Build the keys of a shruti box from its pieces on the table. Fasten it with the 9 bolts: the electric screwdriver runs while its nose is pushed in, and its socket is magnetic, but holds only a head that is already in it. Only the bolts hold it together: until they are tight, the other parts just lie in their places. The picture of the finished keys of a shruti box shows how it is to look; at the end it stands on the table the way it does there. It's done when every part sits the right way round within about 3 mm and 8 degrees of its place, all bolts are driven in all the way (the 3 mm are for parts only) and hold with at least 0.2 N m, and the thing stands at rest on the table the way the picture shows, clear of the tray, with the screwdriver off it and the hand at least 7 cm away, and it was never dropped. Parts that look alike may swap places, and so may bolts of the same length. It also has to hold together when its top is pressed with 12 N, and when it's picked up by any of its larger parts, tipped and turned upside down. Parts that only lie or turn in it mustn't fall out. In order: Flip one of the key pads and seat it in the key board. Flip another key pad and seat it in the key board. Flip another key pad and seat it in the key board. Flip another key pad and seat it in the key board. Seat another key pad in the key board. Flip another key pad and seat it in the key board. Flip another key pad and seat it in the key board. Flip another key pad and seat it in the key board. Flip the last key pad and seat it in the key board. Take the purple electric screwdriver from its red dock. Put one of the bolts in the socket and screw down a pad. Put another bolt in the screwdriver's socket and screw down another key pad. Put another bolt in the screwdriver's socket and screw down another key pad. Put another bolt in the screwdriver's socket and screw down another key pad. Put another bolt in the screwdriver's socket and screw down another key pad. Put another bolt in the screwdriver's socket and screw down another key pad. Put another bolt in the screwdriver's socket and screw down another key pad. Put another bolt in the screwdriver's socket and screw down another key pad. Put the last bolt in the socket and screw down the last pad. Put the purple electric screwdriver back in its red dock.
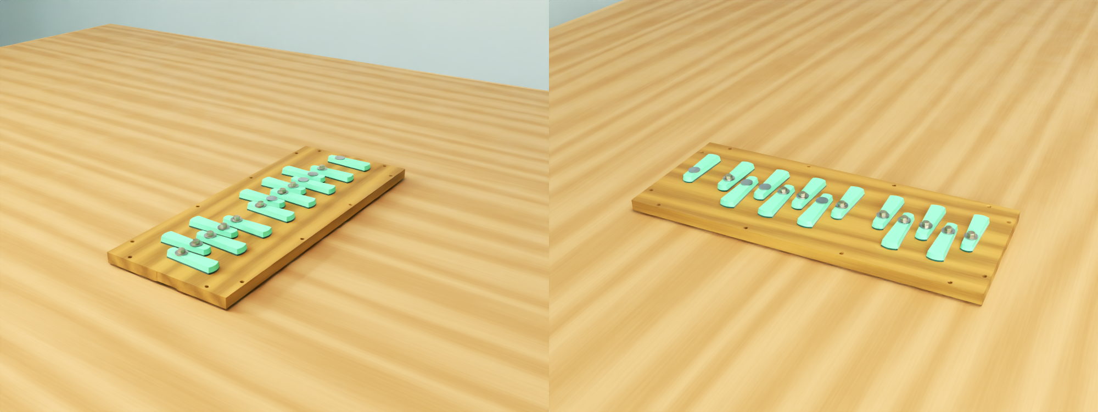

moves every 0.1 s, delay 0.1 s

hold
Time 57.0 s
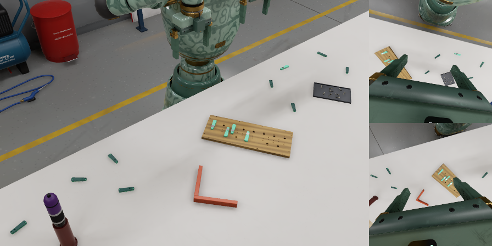C543 R505657502503600498579498562110e442629524 L564665573500600499579501562110e621600617

R500500501
hold
hold
L500499501
hold
hold
hold
R500499500
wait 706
R500502500 L500503500e498498501
R500510500 L500510500e496499502
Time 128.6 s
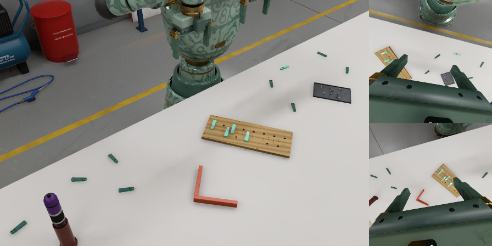C543 R505657502503600498579498562110e442629524 L564665573500600499579501562110e622600617

R500518500 L500518500e496504502
R500522499 L500521499
R500520500 L500519500e498509500
R499512502e498508502 L499513502e496505502
L499506503
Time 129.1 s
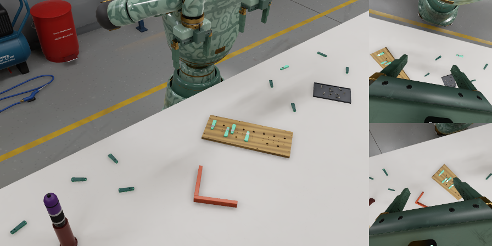C543 R505668502503600499579498562110e442638523 L564675573500600499578501562110e620603617

R500498501
hold
hold
L500500500
hold
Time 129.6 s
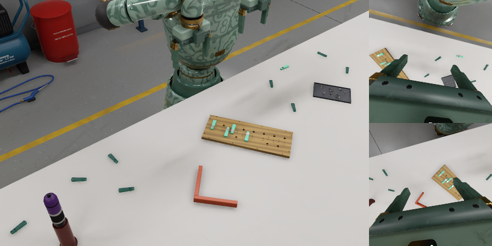C543 R505667502503600498579498562110e441637523 L564675573500600499578501562110e619603617

hold
hold
hold
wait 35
L500501501500501500500
L502505501500503500500
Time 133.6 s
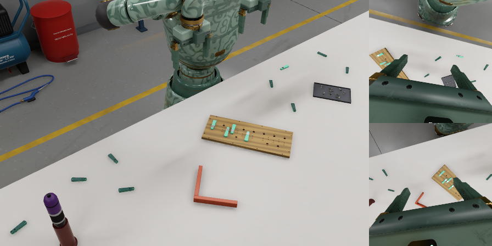C543 R505667502503600499579498562110e441637523 L564675573500600499579501562110e620603617

L506512501500506500460
L512523501500512500460
L516533502500517500460
L521541501500520500460
L523545501500522500500
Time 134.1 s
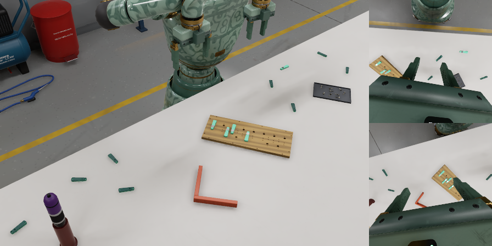C543 R505667502503600499579498562110e441637523 L571689573499600499591501541030e628614614

L524547502499524500500
L522546502499524500500
L520541501500521500500
L517534500500517499500
L512523500499512499500
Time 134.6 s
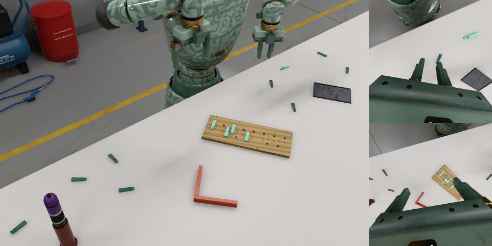C543 R505667502503600499579498562110e441637523 L582712574498600499600502503030e639635614

L507513500499507500500
L503505500500503500500
hold
hold
hold
